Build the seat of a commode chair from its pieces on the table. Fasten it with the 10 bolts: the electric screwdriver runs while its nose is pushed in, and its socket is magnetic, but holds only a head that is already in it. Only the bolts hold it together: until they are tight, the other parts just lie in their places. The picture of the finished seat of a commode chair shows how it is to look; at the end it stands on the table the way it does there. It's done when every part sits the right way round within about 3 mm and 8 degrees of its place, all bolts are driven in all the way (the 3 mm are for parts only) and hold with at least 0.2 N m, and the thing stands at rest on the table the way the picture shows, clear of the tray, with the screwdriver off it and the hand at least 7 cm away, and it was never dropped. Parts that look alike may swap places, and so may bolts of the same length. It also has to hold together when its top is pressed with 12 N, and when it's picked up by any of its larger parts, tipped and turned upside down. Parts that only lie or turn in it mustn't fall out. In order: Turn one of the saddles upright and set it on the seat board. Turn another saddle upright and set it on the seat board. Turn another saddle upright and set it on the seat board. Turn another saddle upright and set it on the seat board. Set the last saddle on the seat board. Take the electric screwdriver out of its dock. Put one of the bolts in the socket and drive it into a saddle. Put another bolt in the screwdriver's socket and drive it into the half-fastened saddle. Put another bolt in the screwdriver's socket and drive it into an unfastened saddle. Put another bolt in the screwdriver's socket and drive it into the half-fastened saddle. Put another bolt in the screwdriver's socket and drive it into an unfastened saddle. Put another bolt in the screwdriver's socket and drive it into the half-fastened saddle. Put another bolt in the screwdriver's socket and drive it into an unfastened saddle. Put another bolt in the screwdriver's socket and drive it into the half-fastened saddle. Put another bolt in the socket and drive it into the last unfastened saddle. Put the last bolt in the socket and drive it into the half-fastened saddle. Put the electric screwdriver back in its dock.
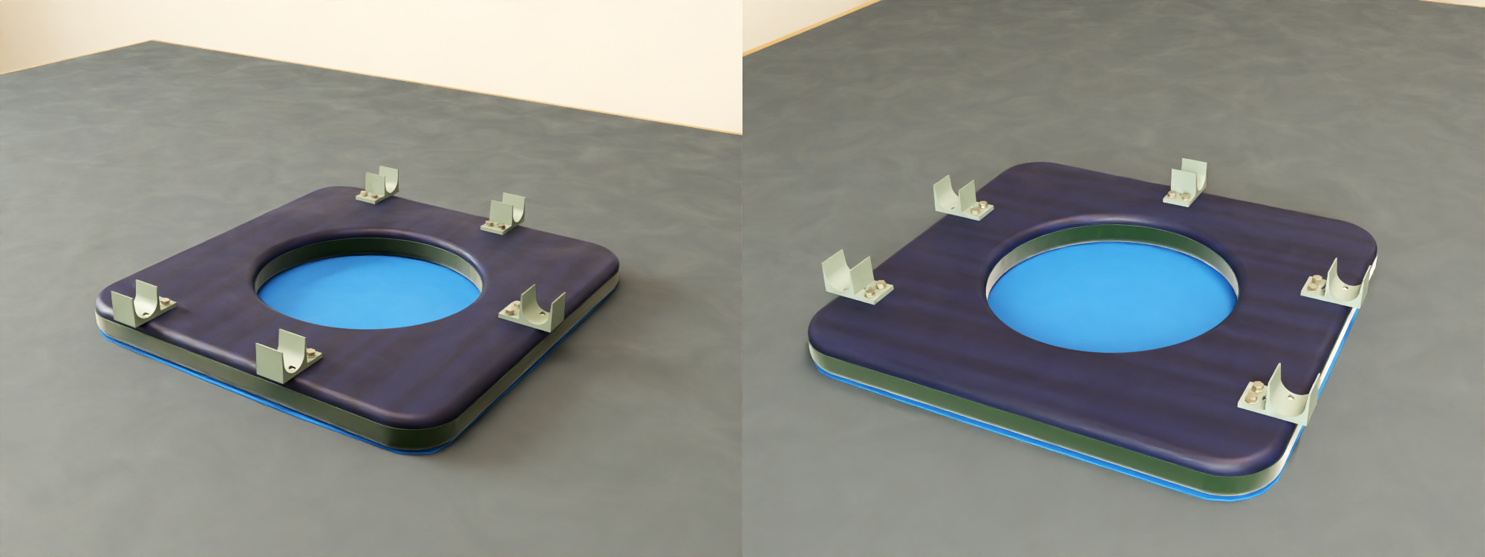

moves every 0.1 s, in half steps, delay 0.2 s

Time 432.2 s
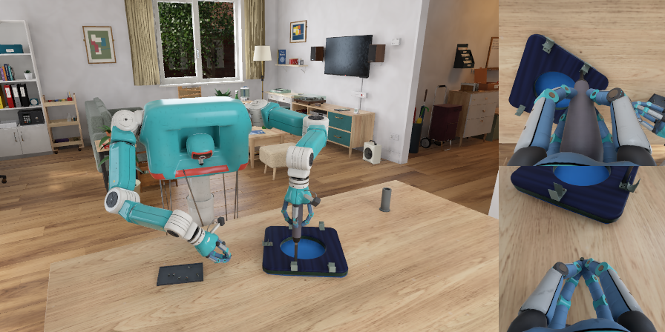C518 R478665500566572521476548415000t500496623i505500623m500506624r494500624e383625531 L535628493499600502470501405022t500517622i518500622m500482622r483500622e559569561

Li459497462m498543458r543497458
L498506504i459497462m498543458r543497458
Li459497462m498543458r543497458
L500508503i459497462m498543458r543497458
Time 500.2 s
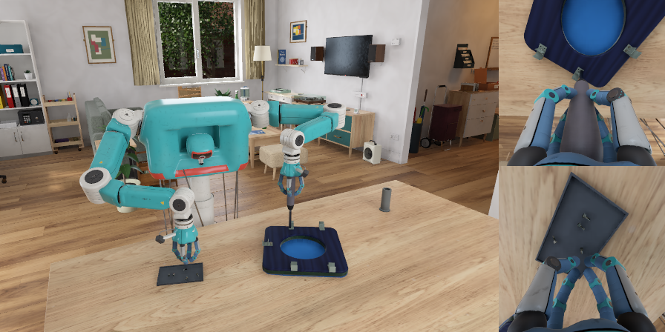C518 R444664498500600500512500599013t500487623i514500623m500513623r487500623e374602511 L537629555500600502470502405022t500517622i518500622m500482622r483500622e587565606

Li459497462m499543459r542497459
Li459497462m499543459r542497459
Li459497461m499543458r542497458
Li459497461m499543458r542497458
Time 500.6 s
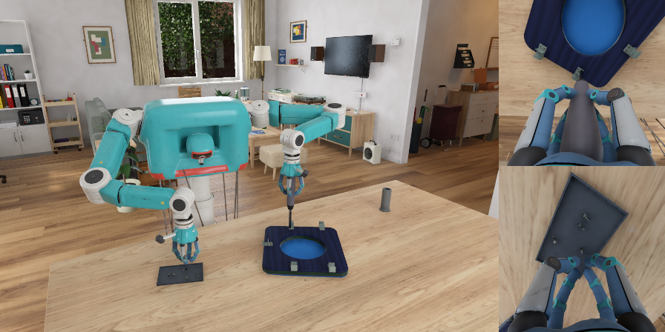C518 R444664498500600500512500599013t500487623i514500623m500513623r487500623e374602511 L537629555500600502470502405022t500517622i518500622m500482622r483500622e587565606

R500500500 L500504503i459497461m499543458r542497458
R500510500 L500494503t500470478i459497462m499543459r542497459
R501520502 L501482502i458497461m499543458r542497458
R501522502 L501468502i458497462m499543458r542497459
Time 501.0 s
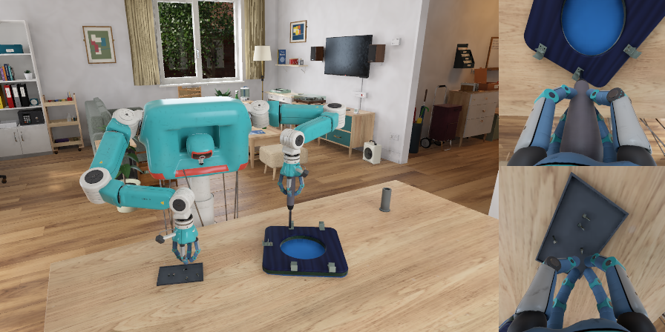C518 R444665498500600500512500599013t500487623i514500623m500513623r487500623e374602512 L537629555500600502470502405022t500517622i518500622m500482622r483500622e587564606

R498522501 L500456500i458497461m499543457r542497458
R498516501 L498454501i458497461m499543457r542497458e500472503
R500510503 L498458501i458497461m499543458r542497458
L498464501i459497461m499543458r542497458
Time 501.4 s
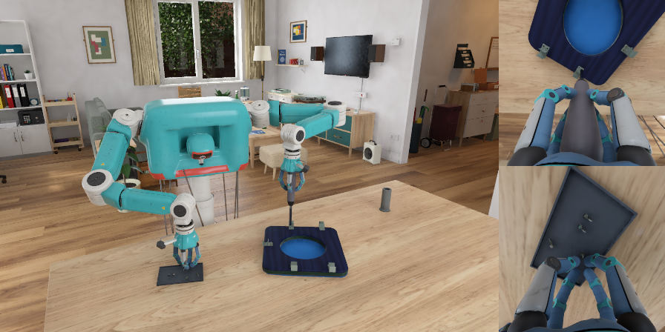C518 R444670498500600500512500599013t500487623i514500623m500513623r487500623e375604513 L538624555499600502470502405022t500517622i518500622m500482622r483500622e587562607

L498472501i458497461m499543458r542497458
R500498500 Li458497461m499543457r542497458
L500492503i458497461m499543457r542497458
Li458497462m499543458r542497459
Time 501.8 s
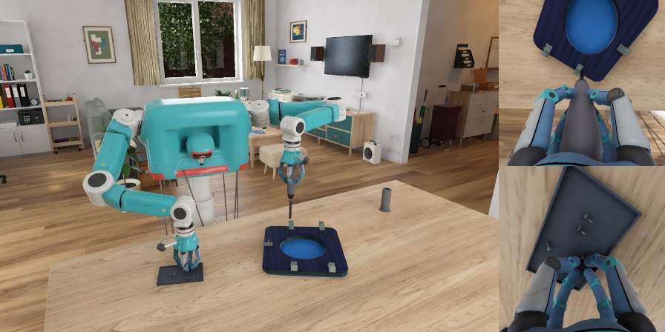C518 R444671498500600500512500599013t500487623i514500623m500513623r487500623e375605513 L537617555499600502470502405022t500517622i518500622m500482622r483500622e587558607

Rt500499500m500501500 Li458497461m499543458r542497458
Li458497462m499543458r542497459
Li458497461m499543457r542497458
Rt500505500i495500500m500495500r504500500 Li458497461m499543457r542497458
Li458497462m499543458r542497459
Rr504500500 Li458497461m499543458r542497458
Rt500505500i495500500m500495500r505500500 Li458497462m499543458r542497459
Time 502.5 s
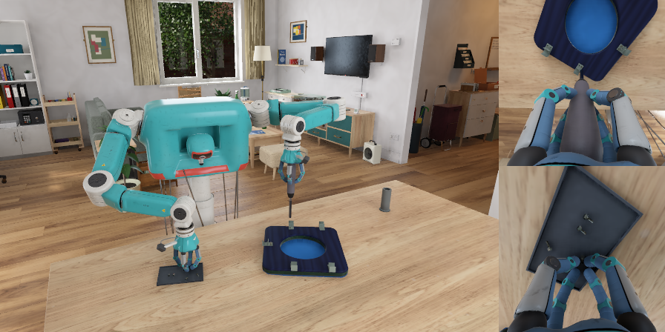C518 R444671498500600500512500599010t500488623i512500623m500512623r488500623e375605513 L537616555499600502470502405022t500517622i518500622m500482622r483500622e587557607

Rt500505500i495500500m500495500r505500500 Li458497461m499543457r542497458
R498492501t500505500i495500500m500495500r505500500 Li458497461m499543457r542497458
Li458497462m499543458r542497459
R500500500t500510494i486500491m500485491r515500491 Li458497461m499543458r542497458
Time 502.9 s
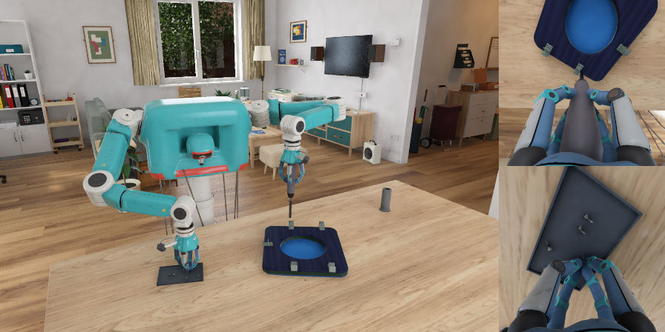C518 R444671498500600500512500599001t500493624i508500624m500508624r491500624e375605513 L537616555499600502470502405022t500517622i518500622m500482622r483500622e587557607

Rt500519488i474500481m500473481r527500481 Li458497462m499543458r542497459
Rt500524482i468500473m500467472r533500472 Li458497461m499543457r542497458
Rt500522483m500468473r532500473 Li458497461m499543457r542497458
Li458497462m499543458r542497459
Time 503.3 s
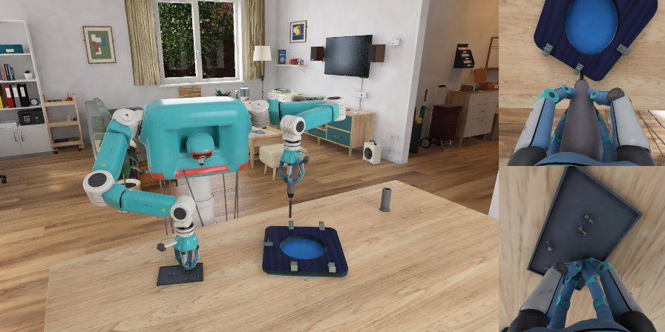C518 R444671498500600500512500599000t500496623i506500623m500506624r493500624e375605513 L537616555499600502470502405022t500517622i518500622m500482622r483500622e587557607

R498490501 Li458497461m499543458r542497458
R498478501 Li458497462m499543458r542497459
R500468500 Li458497461m499543457r542497458
R498464501 Li458497461m499543457r542497458
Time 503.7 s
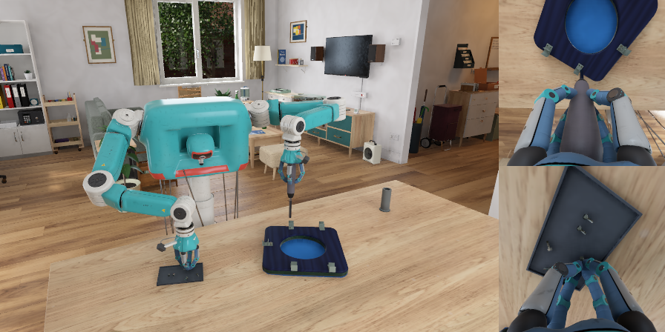C518 R444670498500600500512500599000t500496623i505500623m500505623r494500623e375604513 L537616555499600502470502405022t500517622i518500622m500482622r483500622e587557607

R500466503 Li458497462m499543458r542497459
R500472503 Li458497461m499543458r542497458
R498484501 Li458497462m499543458r542497459
R498492501 Li458497461m499543457r542497458
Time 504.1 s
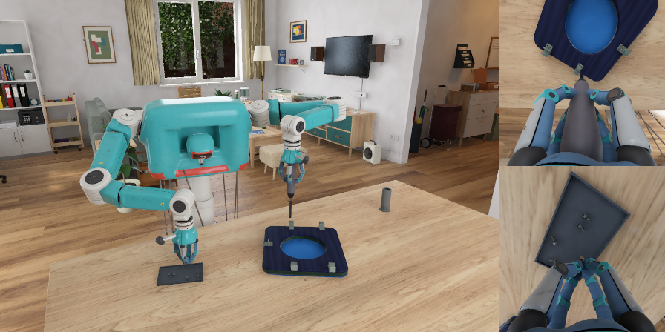C518 R444664498500600500512500599000t500496623i505500623m500505623r494500623e374601511 L537616555499600502470502405022t500517622i518500622m500482622r483500622e587557607

Li458497461m499543457r542497458
Li458497462m499543458r542497459
Li458497461m499543458r542497458
Li458497462m499543458r542497459
Li458497461m499543457r542497458
Li458497461m499543457r542497458
Li458497462m499543458r542497459
Li458497461m499543458r542497458
Li458497462m499543458r542497459
Li458497461m499543457r542497458
Li458497461m499543457r542497458
Li458497462m499543458r542497459
Li458497461m499543458r542497458
R506496501502516496500 Li458497462m499543458r542497459
R511498502504538492500 Li458497461m499543457r542497458
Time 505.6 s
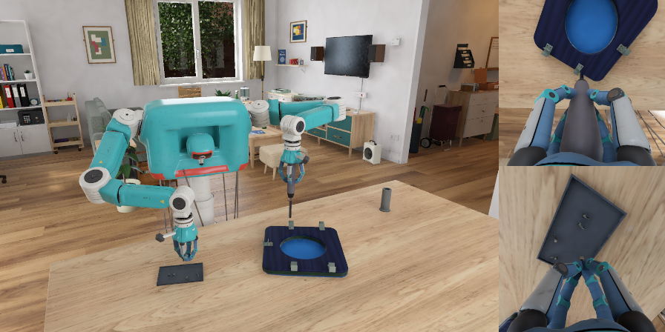C518 R444663498500600500512500599000t500496623i505500623m500505623r494500623e374601511 L537616555499600502470502405022t500517622i518500622m500482622r483500622e587557607

R517498503506558488500 Li458497461m499543457r542497458
R521498502509572486500 Li458497462m499543458r542497459
R524498502512578486500 Li458497461m499543458r542497458
R526498501515580487500 Li458497462m499543458r542497459
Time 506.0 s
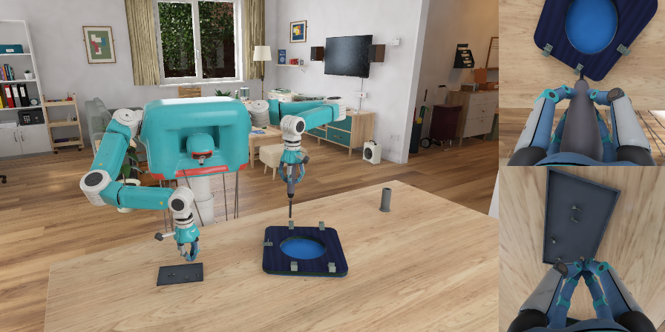C518 R447663499507600503544495590000t500496623i505500623m500505623r494500623e373604513 L537616555499600502470502405022t500517622i518500622m500482622r483500622e587557607

R526498501518580487500 Li458497461m499543457r542497458
R524498502520580487500 Li458497461m499543457r542497458
R524498505522578489500 Li458497462m499543458r542497459
R525498504524578489500 Li458497462m499543458r542497459
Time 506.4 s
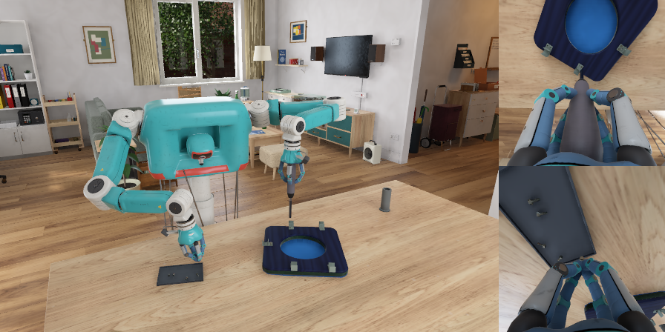C518 R453663499520598507586479547000t500496623i505500623m500505623r494500623e374610517 L537616555499600502470502405022t500517622i518500622m500482622r483500622e587557607

R524498502528578491500 Li458497462m499543458r542497459
R524500502531576492500 Li458497461m499543457r542497458
R524498502533576491500 Li458497461m499543457r542497458
R526498501534574492500 Li458497462m499543458r542497459
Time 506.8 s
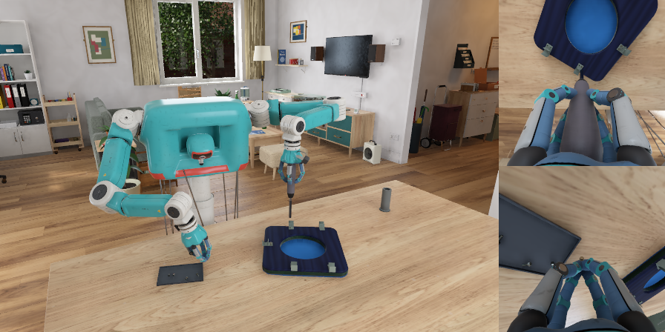C518 R459664499532594510594469486000t500496623i505500623m500505623r494500623e376617522 L537616555499600502470502405022t500517622i518500622m500482622r483500622e587557607

R526498501538572494500e515520521 Li458497462m499543458r542497459
R525500504541570495500 Li458497462m499543458r542497459
R524500502542570494500 L500494500i458497461m499543457r542497458
R524498502544568495500 Li458497461m499543457r542497458
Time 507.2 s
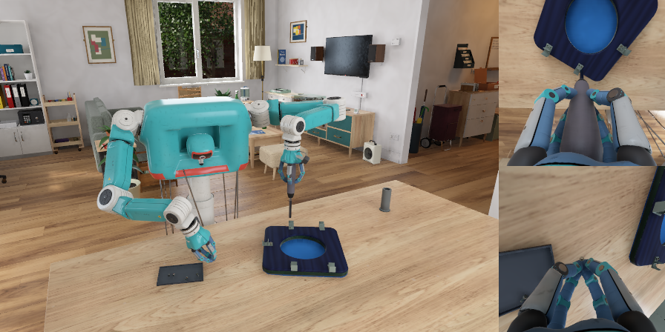C518 R466664499546588515563480425000t500496623i505500623m500506623r494500623e380624528 L537617555499600502470502405022t500517622i518500622m500482622r483500622e587557607

R525498504548568497500 Li458497462m499543458r542497459
R525500504550566498500 Li458497462m499543458r542497459
R524498502550562498500 Li458497462m499543458r542497459
R522498503549558499500 Li458497461m499543457r542497458
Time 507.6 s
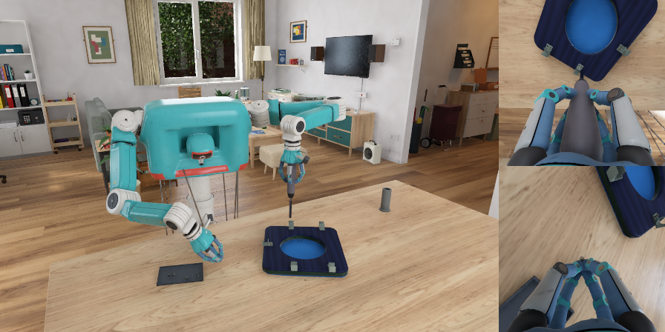C518 R472665500556581518522507403000t500496623i505500623m500506623r494500623e384627533 L538616555499600502470502405022t500517622i518500622m500482622r483500622e587557607

R520498503544550500500 Li458497461m499543457r542497458
R517498503537540500500 Li458497462m499543458r542497459
R511496502524526499500 Li458497462m499543458r542497459
Li458497462m499543458r542497459
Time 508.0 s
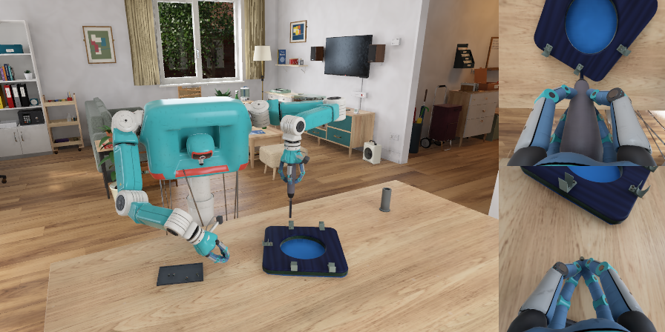C518 R477665500565573522480544412000t500496623i505500623m500506623r494500623e390630539 L538616555499600502470502405022t500517622i518500622m500482622r483500622e587557607

Li458497461m499543457r542497458
Li458497461m499543457r542497458
Li458497462m499543458r542497459
R498498501500500500500 Li458497462m499543458r542497459
Li458497462m499543458r542497459
Li458497461m499543457r542497458
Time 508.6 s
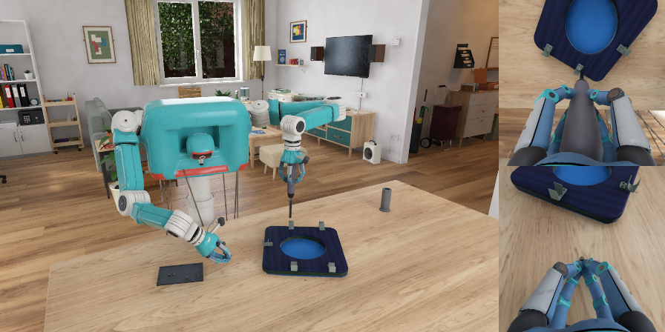C518 R478665500566572522476547415000t500496623i505500623m500506623r494500623e391630539 L538616555499600502470502405022t500517622i518500622m500482622r483500622e587557607

Li458497461m499543457r542497458
Li458497462m499543458r542497459
L495494496498494501500i458497462m499543458r542497459
L486496481498478507500i458497462m499543458r542497459
L475496463498458511500i458497461m499543457r542497458
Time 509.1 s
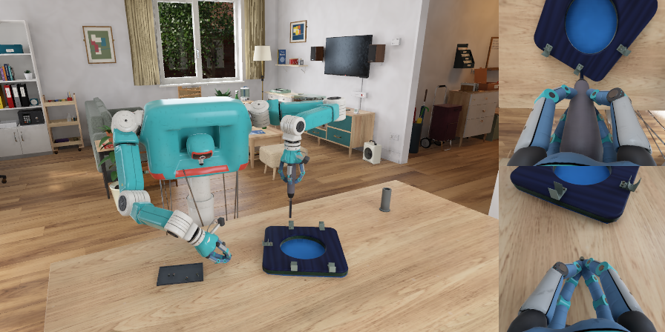C518 R478665500566572522476547415000t500496623i505500623m500506623r494500623e391630539 L537616554499600502472501404022t500517622i518500622m500482622r483500622e587558607

L465496449499442516500i458497461m499543457r542497458
L458496439500434520500i458497462m499543458r542497459
L455496436502430523500i458497462m499543458r542497459
L456496433503428525500i458497461m499543457r542497458
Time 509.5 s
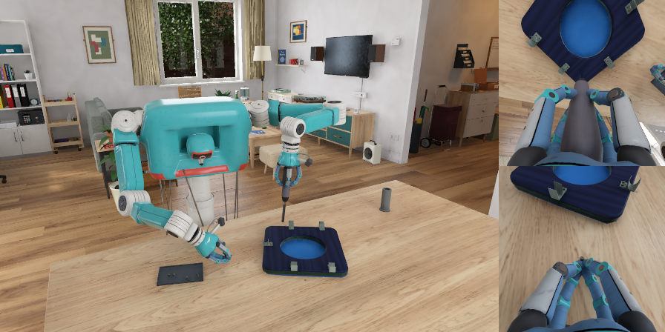C518 R478665500566572522476547415000t500496623i505500623m500506623r494500623e391630539 L530617543487599498512500401022t500517622i518500622m500482622r483500622e585562598

L456496433506426525500i458497461m499543457r542497458e482518456
L454496434512428526500t500470477i458497461m499543457r542497458
L454496434515430527500i458497462m499543458r542497459
L454498432516432528500i458497462m499543458r542497459
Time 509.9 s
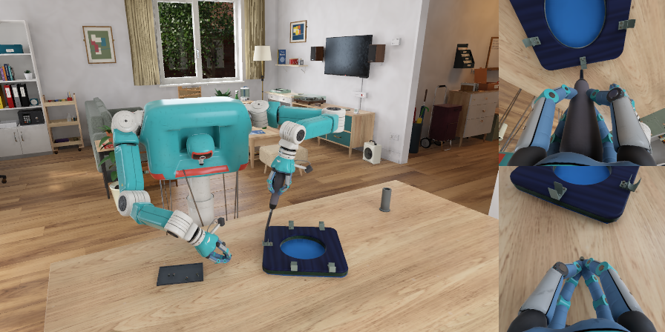C518 R478665500566572522476547415000t500496623i505500623m500506623r494500623e391631539 L521617530473596493556510418022t500517622i518500622m500482622r483500622e582566591

L453500433519432529500i458497461m499543457r542497458
L455502439520436527500i458497461m499543457r542497458
L462504449518448524500i458497461m499543457r542497458
L471506464513464518500i458497461m499543457r542497458
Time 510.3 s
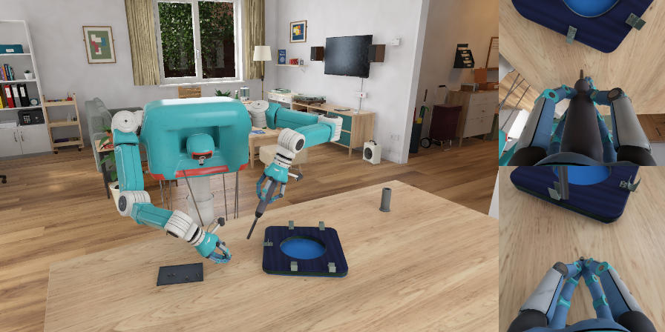C518 R478665500566572522476547415000t500496623i505500623m500506623r494500623e390631539 L510618515458590489585534459022t500517622i518500622m500482622r483500622e576571580

L479510481507480510500i458497461m499543457r542497458
L484512492502492503500i458497461m499543457r542497458
L489510498i458497461m499543457r542497458
L496506501i458497461m499543457r542497458
